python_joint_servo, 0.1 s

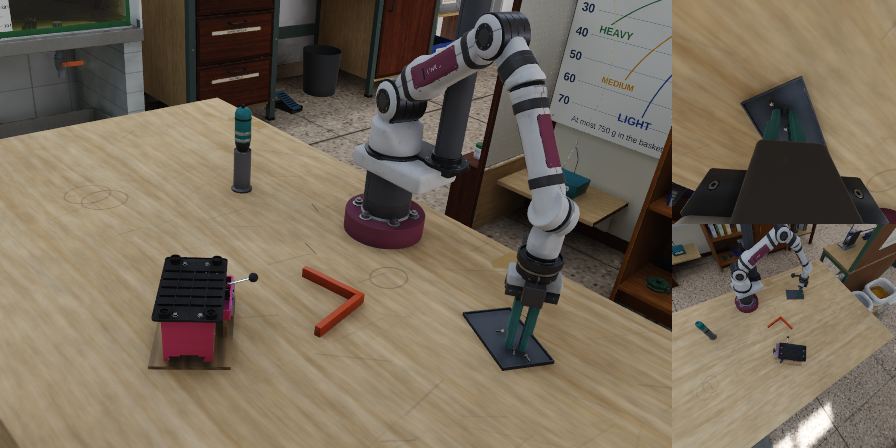R joints -74 47 98 -11 41 29, 118 410 20, 0 0 -100, 56 -83 0, 11. Camera 973 785 699, -63 -60 -49, -72 68 9
arm.servo_j([-1.293, 0.816, 1.706, -0.186, 0.713, 0.515])
arm.gripper.move(0.011)

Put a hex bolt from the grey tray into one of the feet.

arm.servo_j([-1.292, 0.822, 1.707, -0.183, 0.704, 0.516])
